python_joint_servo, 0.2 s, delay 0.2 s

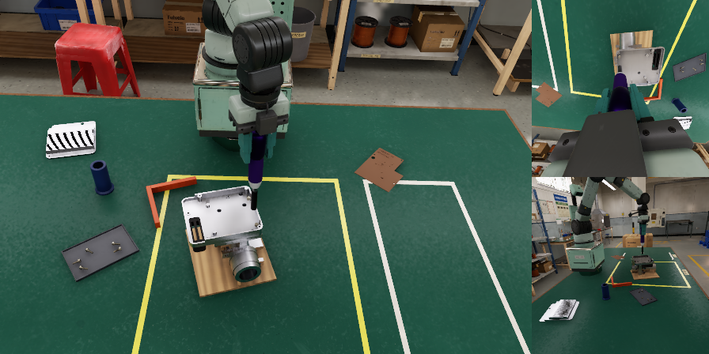R joints 27 30 47 106 -26 57 9, 446 32 309, -1 -1 -100, 37 -93 0, 34. Camera 1090 14 869, -72 4 -70, 1 100 5
arm.servo_j([0.479, 0.519, 0.822, 1.842, -0.453, 0.993, 0.157])
arm.gripper.move(0.034)

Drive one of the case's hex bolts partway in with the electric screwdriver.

arm.servo_j([0.411, 0.592, 0.790, 1.711, -0.479, 1.052, 0.162])
arm.gripper.move(0.026)
